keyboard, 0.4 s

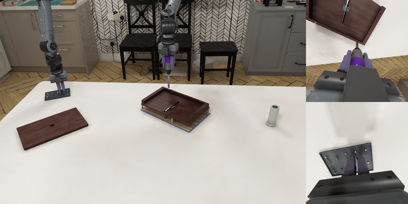R -595 796 1406, 0 100 0, 96 0 27, 12. L 54 604 1290, -1 100 0, -90 -1 44, 35. Base. Camera 812, -3 54 84, 100 5 0

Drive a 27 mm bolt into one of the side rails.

L> f12 x10
